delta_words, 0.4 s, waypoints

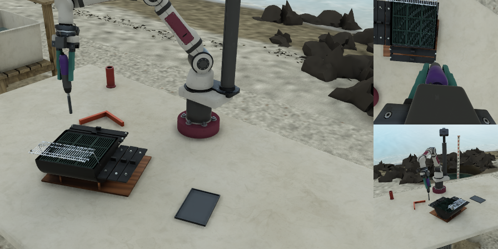R -403 558 1326, -6 97 -25, -97 0 25, 29. Camera 839, 1 49 87, 100 -1 0

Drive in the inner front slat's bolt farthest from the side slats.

R down 7 near 1 tipleft 1 close 29
